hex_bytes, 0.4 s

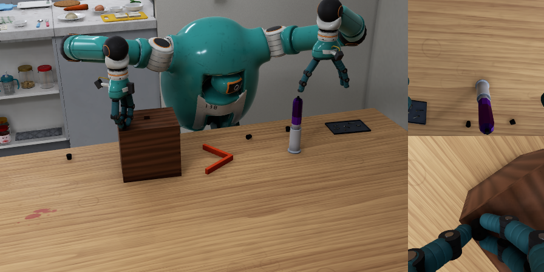R -257 682 1462, 0 100 1, 34 -1 94, 6, tips 0 -12 146, 12 12 146, -12 10 147. L 367 601 1548, 1 100 0, -96 1 -27, 126, tips 0 75 145, 12 -74 147, -12 -74 147. Base. Camera 1650, -1 45 89, 100 1 0

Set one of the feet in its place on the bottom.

7FA809846800800800FFF8007D381B800810803800819810800800800800800800000800800800800800800800800800800800800
